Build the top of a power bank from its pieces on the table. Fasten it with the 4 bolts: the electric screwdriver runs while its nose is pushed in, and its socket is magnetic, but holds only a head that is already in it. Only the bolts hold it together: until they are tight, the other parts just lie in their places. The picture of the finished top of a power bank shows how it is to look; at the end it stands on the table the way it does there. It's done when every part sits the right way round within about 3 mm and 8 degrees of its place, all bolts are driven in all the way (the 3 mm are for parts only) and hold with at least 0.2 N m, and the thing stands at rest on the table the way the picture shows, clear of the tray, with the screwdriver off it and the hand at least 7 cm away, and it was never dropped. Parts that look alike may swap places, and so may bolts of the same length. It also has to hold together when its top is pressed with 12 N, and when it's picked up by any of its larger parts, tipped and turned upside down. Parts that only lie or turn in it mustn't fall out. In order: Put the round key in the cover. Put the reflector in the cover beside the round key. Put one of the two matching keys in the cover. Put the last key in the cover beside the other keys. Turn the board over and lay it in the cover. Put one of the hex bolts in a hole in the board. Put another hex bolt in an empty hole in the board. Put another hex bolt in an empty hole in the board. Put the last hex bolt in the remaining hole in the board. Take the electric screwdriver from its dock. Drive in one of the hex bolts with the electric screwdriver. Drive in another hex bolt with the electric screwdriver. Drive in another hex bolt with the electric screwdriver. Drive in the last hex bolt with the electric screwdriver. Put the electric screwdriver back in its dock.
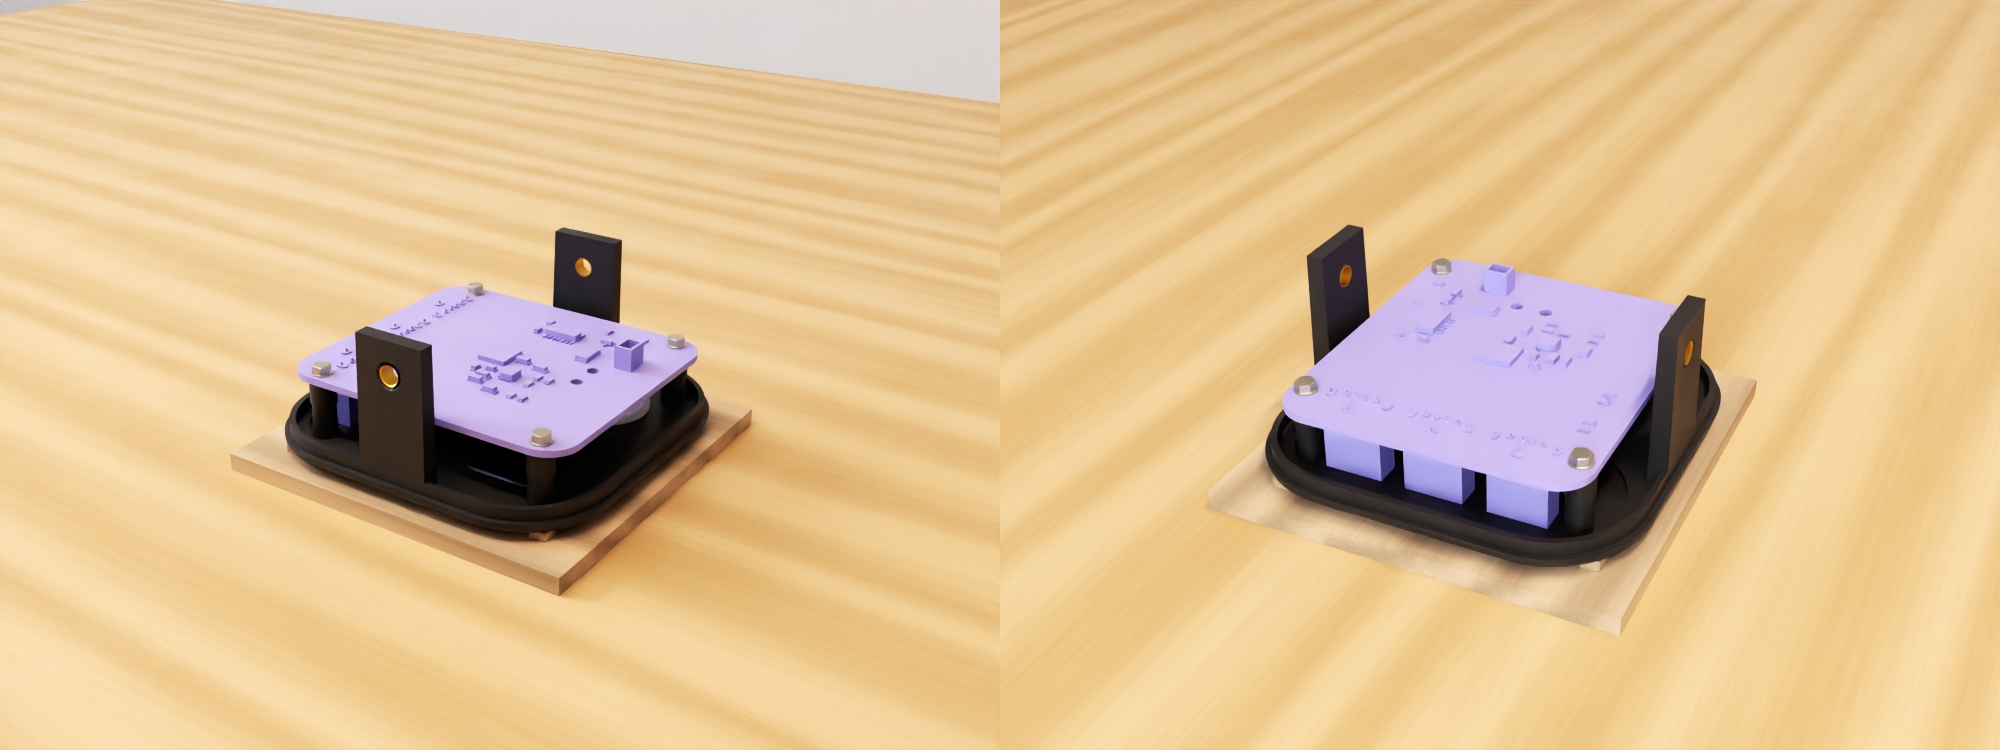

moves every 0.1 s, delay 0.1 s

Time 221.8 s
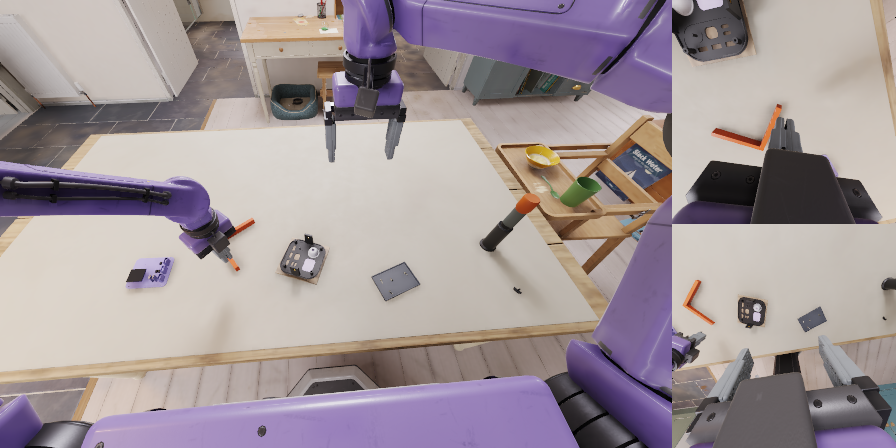C553 R513569343500600500600500506094e578518291 L437634329498600500442499419002e407522279

L578505516500486498500
L578507518500484499500
L572514520500482499500
L564522521500480499500
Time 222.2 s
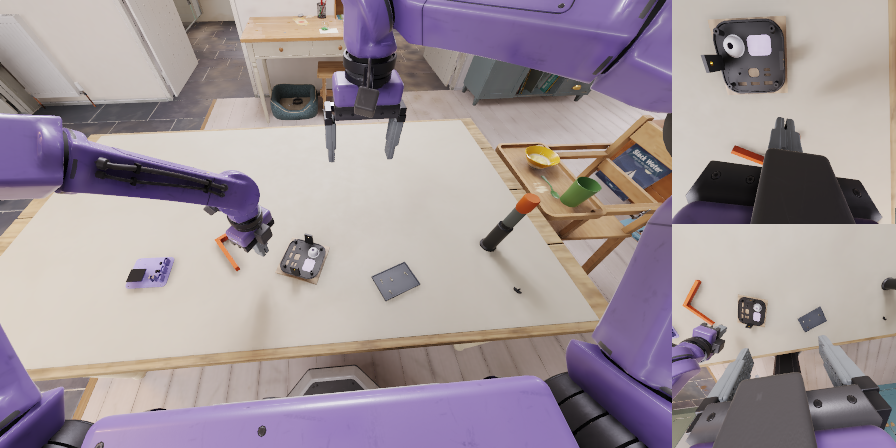C553 R513569343500600500600500506094e578518291 L456635333499600500452500412002e419522286

L547531518500483499500
L530537514500488499500
L516537508
L507534504
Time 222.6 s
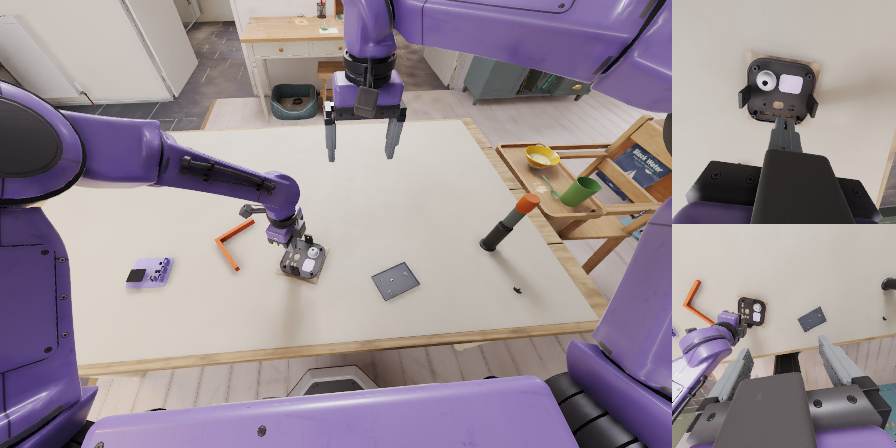C553 R512569343500600500600500506094e578518291 L472644339499600500469499405002e435530295

L503524501
L501515500
hold
hold
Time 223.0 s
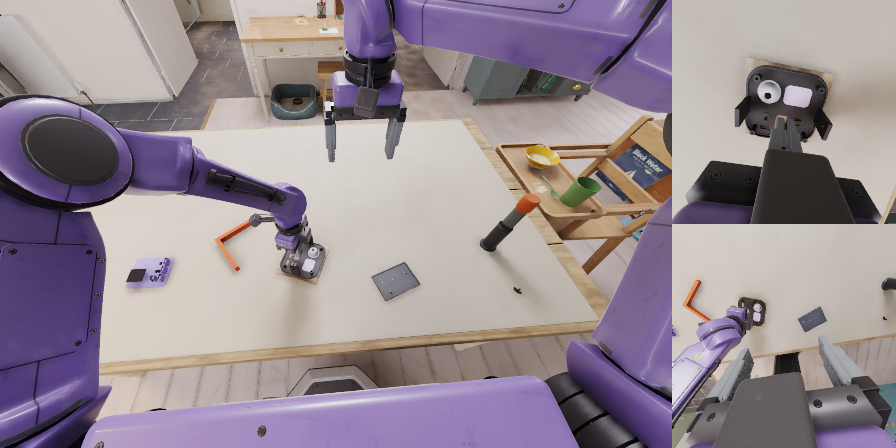C553 R513569343500600500600500506094e578518291 L473651339499600500471500404002e437533297

hold
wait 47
L500501501500500499500
L501504501
L501506502
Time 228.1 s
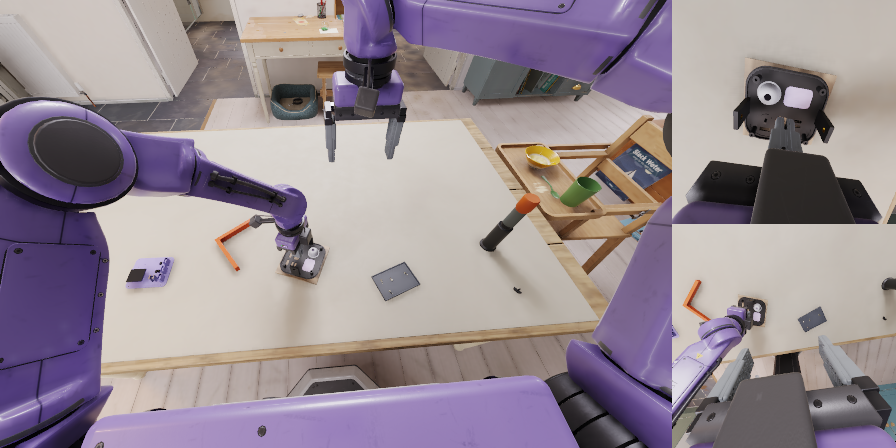C553 R513569343500600500600500506094e578518291 L473652340500600500471500404002e437534298

L501509501
L500509501
L500509500
L500507500
